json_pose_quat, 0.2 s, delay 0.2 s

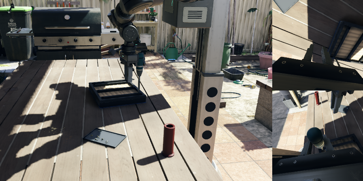R 296 107 209, -14 76 -64, 98 18 1, 36. L 368 281 181, 0 0 -100, 25 -97 0, 28. Base. Camera 453 1439 543, -10 -93 -34, -99 10 2
{"right": {"position": [0.296, 0.107, 0.209], "rotation": [0.325, -0.578, -0.697, -0.273], "gripper": 0.036}, "left": {"position": [0.368, 0.281, 0.181], "rotation": [0.000, 0.992, 0.126, -0.002], "gripper": 0.028}, "base": [0.000, 0.000, 0.000]}

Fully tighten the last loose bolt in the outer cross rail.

{"right": {"position": [0.295, 0.107, 0.199], "rotation": [0.326, -0.578, -0.697, -0.274], "gripper": 0.000}}
